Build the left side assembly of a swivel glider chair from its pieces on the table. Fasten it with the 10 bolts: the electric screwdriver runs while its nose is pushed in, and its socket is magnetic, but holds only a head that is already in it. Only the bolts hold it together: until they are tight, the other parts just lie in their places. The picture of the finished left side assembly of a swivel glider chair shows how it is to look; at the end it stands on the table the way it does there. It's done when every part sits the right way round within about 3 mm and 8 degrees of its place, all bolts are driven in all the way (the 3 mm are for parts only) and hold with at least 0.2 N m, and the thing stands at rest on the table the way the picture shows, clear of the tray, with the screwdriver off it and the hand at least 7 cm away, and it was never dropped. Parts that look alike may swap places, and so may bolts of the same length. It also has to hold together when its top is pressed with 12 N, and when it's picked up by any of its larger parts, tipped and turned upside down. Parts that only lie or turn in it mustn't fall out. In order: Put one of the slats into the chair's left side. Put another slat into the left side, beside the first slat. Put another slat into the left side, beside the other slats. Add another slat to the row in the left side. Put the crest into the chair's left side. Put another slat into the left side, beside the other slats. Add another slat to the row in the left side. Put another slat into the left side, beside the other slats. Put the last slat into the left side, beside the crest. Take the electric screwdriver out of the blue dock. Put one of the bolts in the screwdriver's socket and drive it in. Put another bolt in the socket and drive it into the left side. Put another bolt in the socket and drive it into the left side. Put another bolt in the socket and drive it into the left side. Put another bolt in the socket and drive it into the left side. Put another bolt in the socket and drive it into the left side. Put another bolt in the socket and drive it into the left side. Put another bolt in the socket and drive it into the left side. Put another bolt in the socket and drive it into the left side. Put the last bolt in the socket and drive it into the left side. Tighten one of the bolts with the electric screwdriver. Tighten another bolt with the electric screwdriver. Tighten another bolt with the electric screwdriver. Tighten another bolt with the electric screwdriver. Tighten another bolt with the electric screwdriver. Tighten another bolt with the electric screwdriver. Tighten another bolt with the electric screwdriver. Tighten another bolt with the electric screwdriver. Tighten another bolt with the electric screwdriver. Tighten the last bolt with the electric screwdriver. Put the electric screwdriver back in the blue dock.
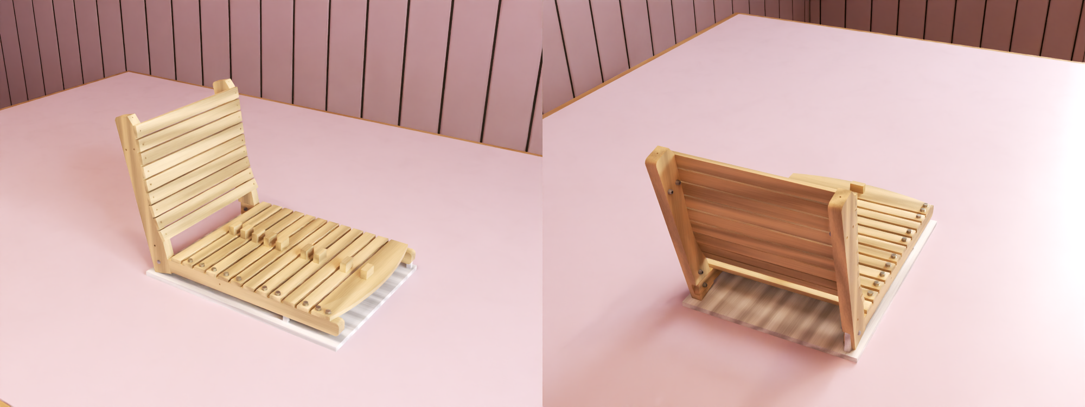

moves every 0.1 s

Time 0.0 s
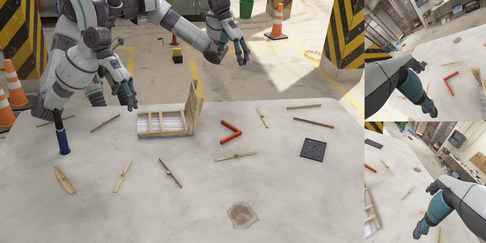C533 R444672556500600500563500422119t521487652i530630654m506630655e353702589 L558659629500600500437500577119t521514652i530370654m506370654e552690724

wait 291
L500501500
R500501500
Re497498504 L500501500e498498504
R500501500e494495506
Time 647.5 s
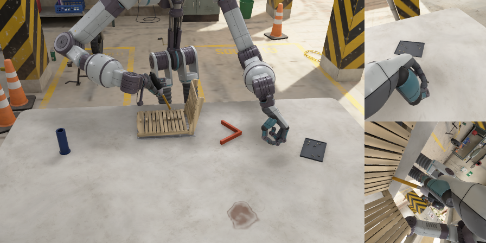C533 R489699645596506529471539587000t585617598i531559601m507549587e361664677 L596730557464585461408462502000t525451633i528435635m509444579e595689694

R497482499501500500500 L477500500490516506500
R498476494502501500500 L477500499490516506500
R502475480503504499500 L477499498490515506500
R507476466504507498500 L477498497490515506500e506503514
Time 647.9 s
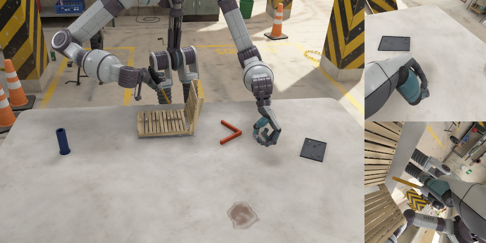C533 R489690641596505526474537589000t585617598i531559601m507549587e359661674 L585730557449576460414457529000t525451633i528435635m509444579e596691702

R509482456505508496500 L476499497490516506500
R509487452506509496500 L476500497490516506500
R508491452507510496500 L476501498490516506500
R508491451507511496500 L476499498490516506500
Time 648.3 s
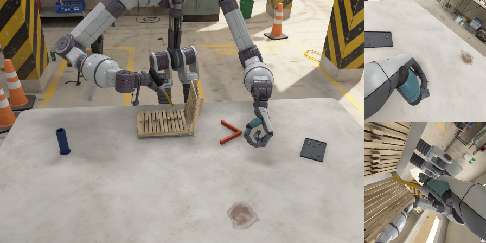C533 R493683621599497514487530595000t585617598i531559601m507549587e365666667 L574729556434566465428457554000t525451633i528435635m509444579e598692706

R508492449507512495500e520518491 L475499498490515506500
R509492448508513495500 L475499497490515506500
R510494449508513496500 L475499496490515506500
R510496450508513496500 L476499496490516506500
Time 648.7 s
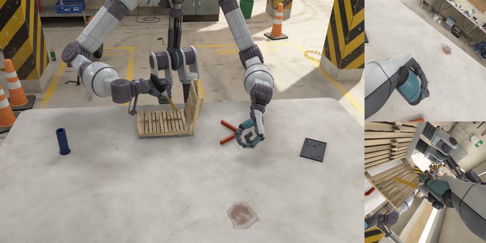C533 R496679598599490496506519598000t585617598i531559601m507549587e374673662 L562728555422556473446461574000t525451633i528435635m509444579e599692706

R510496450508513496500 L474499496490516506500
R510494449507513496500 L473499496490515506500
R510494449507512496500 L470498496490515506500
R510496449507512496500 L469498496490515506500
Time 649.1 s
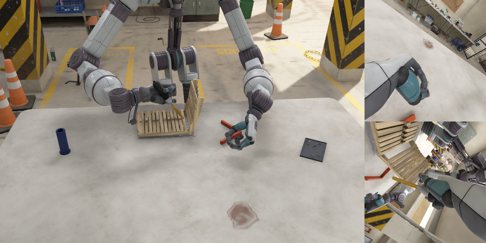C533 R501677575596484478523507597000t585617598i531559601m507549587e384678655 L549727555413547485468469590000t525451633i528435635m509444579e598691701

R510500451507511497500 L467498495490516506500e489497480
R511502454506510498500 L465498494490516505500
R511504461505508498500 L463497494491515505500
R510505468503506499500 L461495495491514505500e476497476
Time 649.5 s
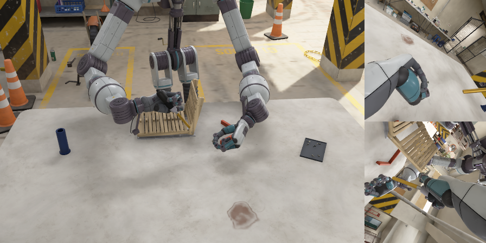C533 R505677554592482465535497593000t585617598i531559601m507549587e395681647 L534726553408539500492481598000t525451633i528435635m509444579e590690692

R508509480 L463494497493511504500
R507512491 L468493497496508503500
R505510498 L477492499498504501500
L485490499
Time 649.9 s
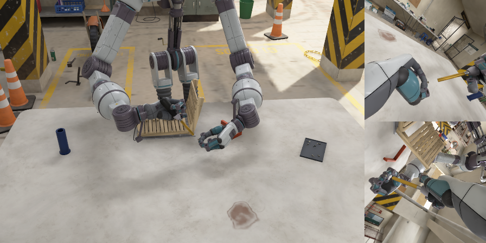C533 R508681548591482462538496593000t585617598i531559601m507549587e400683643 L520723552407535509505489599000t525451633i528435635m509444579e583689686

L492492501
L496496501
L499499501500500501500
L499499500
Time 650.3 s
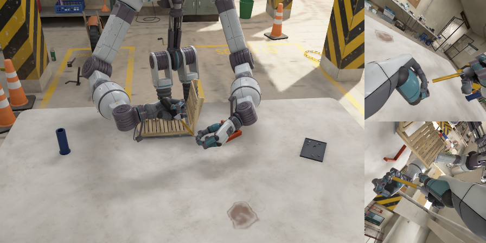C533 R508681548591482462538496592000t585617598i531559601m507549587e400682644 L518721553407535509505489599000t525451633i528435635m509444579e583689686

R500500500501500501500
hold
L500499500
hold
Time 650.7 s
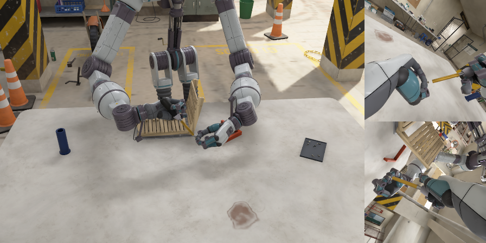C533 R508681548591482462538496592000t585617598i531559601m507549587e400682644 L517721552407535509505489599000t525451633i528435635m509444579e583689686

hold
hold
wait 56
Li500505497
hold
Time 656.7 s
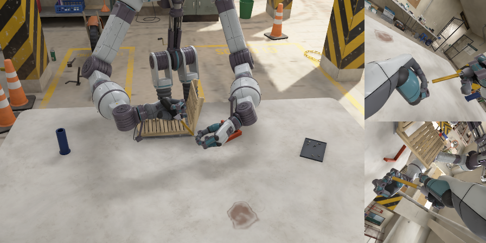C533 R508681548591482462538496592000t585617598i531559601m507549587e400682644 L517721552407535509505489599000t525451633i528435635m509444579e583689686

Lt501496499
hold
hold
Li501505496
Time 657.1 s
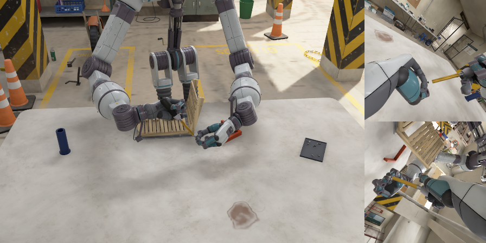C533 R508681548591482462538496592000t585617598i531559601m507549587e400682644 L517721552407535509505489599000t525450633i528435635m509444579e583689686

hold
Lt501497499i501504497
Lt501498499i501503498m500501502
Lm500501503
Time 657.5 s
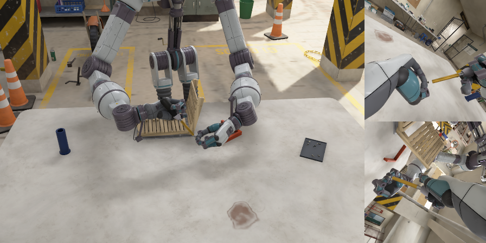C533 R508681548591482462538496592000t585617598i531559601m507549587e400682644 L517721552407535509505489599000t525450633i528435635m509445580e583689686

Lm500501504
Lt500498499
Lm500500502
hold
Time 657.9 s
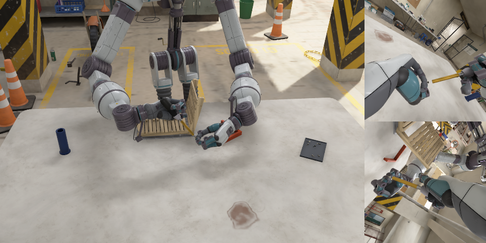C533 R508681548591482462538496592000t585617598i531559601m507549587e400682644 L517721552407535509505489599000t525450633i528435635m509445584e583689686

hold
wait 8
L499498501498501501500
L497496501495503503500
L496496501495502503500
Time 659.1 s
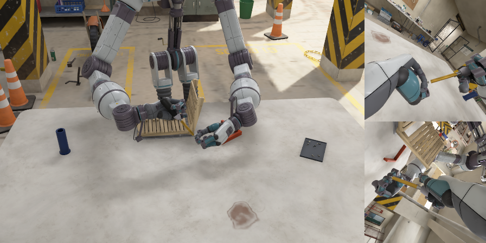C533 R508681548591483462538496592000t585617598i531559601m507549587e400682644 L516719553406533510508494599000t525450633i528435635m509445584e581690686

L497496500
L498497501
L498498501
L498499501
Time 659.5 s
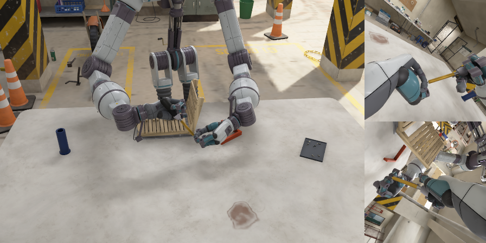C533 R508681548591483462538496592000t585617598i531559601m507549587e400682644 L515718553406532509508495600000t525450633i528435635m509445584e580690686

L498497501
L497496500
L497498499
hold
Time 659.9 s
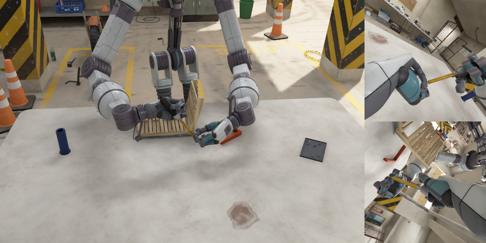C533 R508681548591483462538496592000t585617598i531559601m507549587e399682643 L515718553406532509508495600000t524450633i528435635m509445584e580690686

L498499500
hold
L498499500
L497499500500500499500
L498499500500500497500
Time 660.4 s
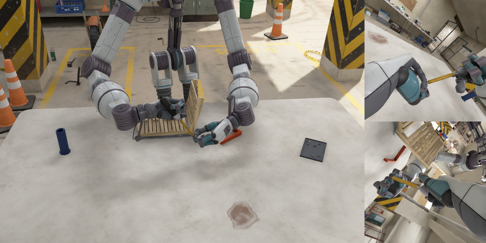C533 R508681548591484462538496592000t585617598i531559601m507549587e399682643 L514718553406533509508494600000t524450633i528435635m509445584e580690686

L499497500499500493500
L500495500498500488500
L500494501498500485500
L499492501499500485500e521490496
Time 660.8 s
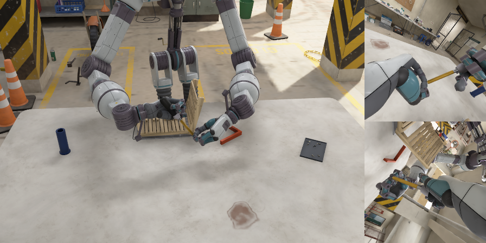C533 R508681548591484462538496592000t585617597i531559601m507549587e399682643 L515717553413549508507495600000t524450633i528435635m509445584e585688686

L498493500499500489500
L498494500499500493500
L498495500
hold
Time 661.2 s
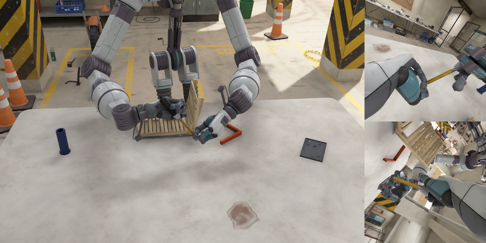C533 R508681548591483462538495592000t585617597i531559601m507549587e399682643 L515716553418557508506495600000t523450633i528435635m509445584e590686686

Lt503497499i501504498m500500499
L498497499i501505497m500500498
Lt503496498i501506496m500500497
L498496500m500499497
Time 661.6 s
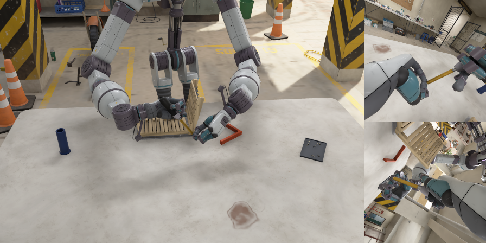C533 R508681548591484462538495592000t585617597i531559601m507549587e399682643 L515716553418557508506495600000t523450633i528435635m509445581e590686685

hold
Lm500499498
hold
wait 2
Li500505497
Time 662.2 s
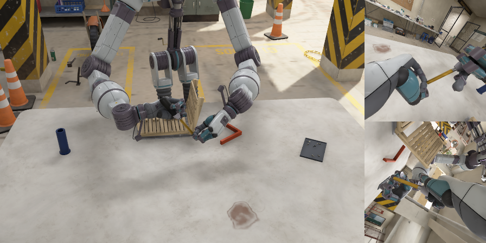C533 R508681548591484462538495592000t585617597i531559601m507549587e399682643 L515716553418557508506495600000t523450633i528435635m509444579e590686685

L500500500t503497499i500504498
L502502499t503498499i501503498m500501501
L503503499i501503499m500501503
L504504500t502499499i500502499m500501504
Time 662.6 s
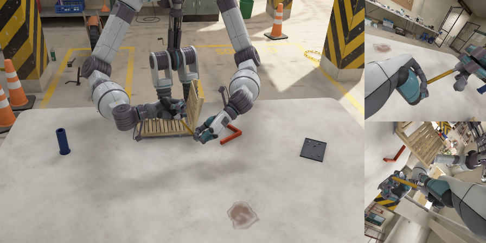C533 R508681548591483462538495592000t585617598i531559601m507549587e399682643 L515717553418557508506495600000t523450633i528435635m509445580e590686685

L506508500m500501505
L508511500i500501499m500501504
L506508500m500500504
L502503500t501499500m500500503
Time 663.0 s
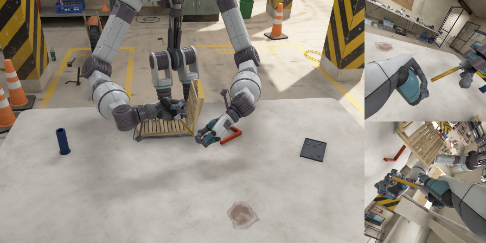C533 R508681548591483462538496592000t585617598i531559601m507549587e400682644 L518721553418557508506495600000t524451633i528435635m509446586e590686686

R500499500500500500500 Lm500500503
hold
Li500501500m500500502
R500499500
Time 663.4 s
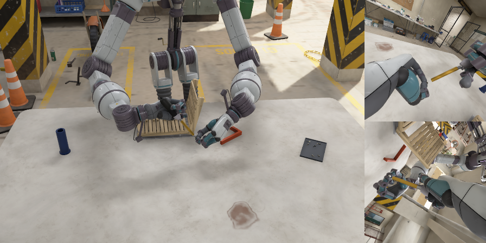C533 R508681548591482462538496592000t585617598i531559601m507549587e400683644 L518721553418557508506495600000t524451633i528435636m509446589e590686686

hold
hold
hold
hold
hold
Lm500500501
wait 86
L500500500500500501500t500498499i500502499
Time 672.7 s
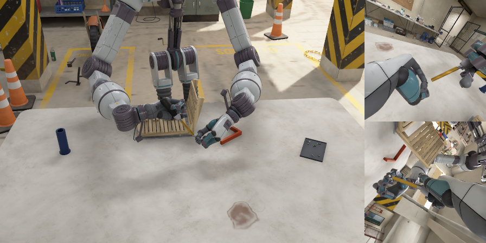C533 R508681548591482462538496592000t585617598i531559601m507549587e400683644 L518721553418557508506495600000t524451634i528435636m509446590e590686686

L500499501502500506500t501496498i501504498m500500498
L499499501503500512500t501494497i501506496m500500496
L499500501504499514500
L499500500504499514500m500500496
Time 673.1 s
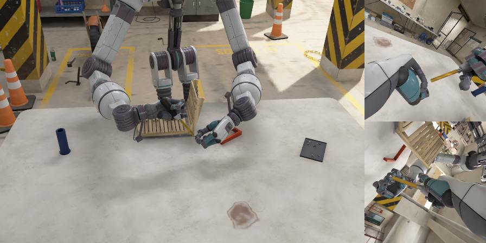C533 R508681548591482462538496592000t585617598i531559601m507549587e400683644 L517720553412546509507493600000t524450633i528435636m509446587e586688686

L498498500504499514500t501497499i501504498m500500496
L498499500504499513500
L498498500502499508500m500499499
L497497500
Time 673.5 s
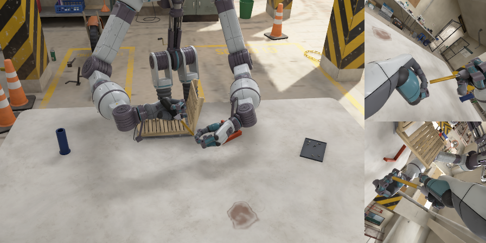C533 R508681548591482462538496592000t585617598i531559601m507549587e400683644 L516719553404527510507488599000t524451633i528435636m509446583e581690686

L498497500
Lm500500501
L499498501
hold
